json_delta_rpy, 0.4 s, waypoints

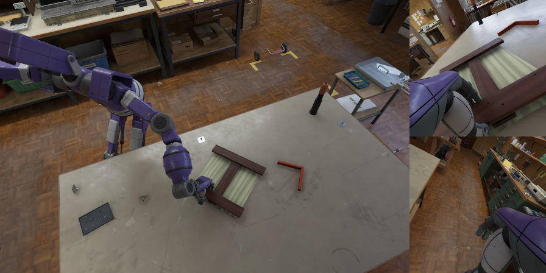R 557 -212 292, 0 -1 -100, 94 34 -1, 68, tips 15 5 124, 21 88 126, 4 88 125, -13 89 122. L 245 735 42, 2 14 -99, 99 -15 0, 42, tips 15 -22 124, 21 -78 125, 4 -79 125, -13 -80 122. Base. Camera 673 967 1119, -54 -28 -79, -40 92 -5

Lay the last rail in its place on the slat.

{"right": {"position": {"x": -0.3, "y": -0.1, "z": -0.2}, "thumb": {"thumb_x": 0.1, "thumb_y": -0.3, "thumb_z": -0.1}, "index": {"index_x": 0.0, "index_y": -0.2, "index_z": 0.0}, "middle": {"middle_x": 0.0, "middle_y": 0.4, "middle_z": 0.0}, "ring": {"ring_x": 0.0, "ring_y": -0.2, "ring_z": 0.0}}, "left": {"position": {"x": -1.1, "y": -0.6, "z": -4.1}, "rotation": {"roll": 0.1, "pitch": 0.0, "yaw": -0.1}, "grip": 0.28, "thumb": {"thumb_x": 1.3, "thumb_y": -28.0, "thumb_z": -9.0}, "index": {"index_x": -0.3, "index_y": 20.6, "index_z": -4.0}, "middle": {"middle_x": 0.2, "middle_y": 6.0, "middle_z": -1.0}, "ring": {"ring_x": 0.0, "ring_y": 4.0, "ring_z": -1.0}}, "base": {"forward": -0.1, "left": 0.2, "turn_left": 0.0}}
